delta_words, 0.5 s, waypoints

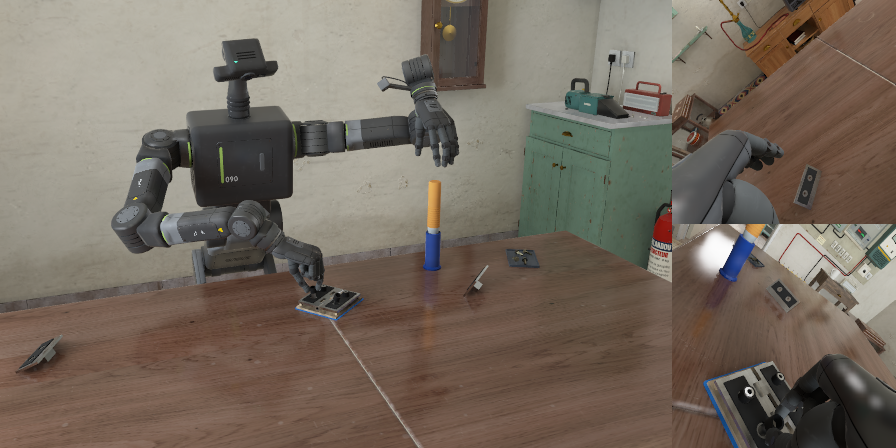R -66 622 1344, 20 98 0, 98 -20 -1, 4, tips 16 33 124, 16 58 126, 7 45 63, -10 43 56, -22 41 51. L 222 359 1518, -1 100 0, -33 0 94, 96, tips 15 12 123, 21 -106 124, 4 -106 125, -13 -107 122, -28 -104 102. Base. Camera 671, -1 33 94, 100 2 0

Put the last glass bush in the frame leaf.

R right 1 down 3 away 2 tipleft 8 close 4t501512496i502487496m500500501r500500500l501499501 L right 0 B500500500
